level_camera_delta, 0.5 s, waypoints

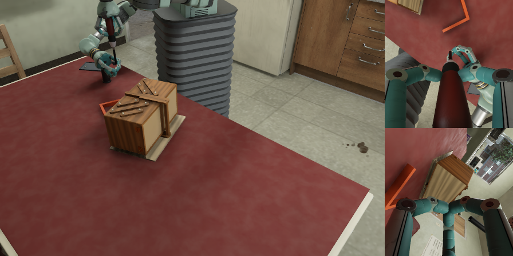R -370 702 1356, 70 25 -67, 24 -97 -11, 0, tips 0 -8 131, 7 3 131, -7 4 131. L -360 521 1356, 0 100 -2, -85 -1 -53, 25, tips 0 22 132, 18 -9 131, -17 -8 131. Base. Camera 835, 0 61 79, 100 1 0

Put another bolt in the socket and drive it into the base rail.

R507505489502504489500t500501499i497499499m503498498 L500499500500500500485t500484489i481514484m515509489 B500500500
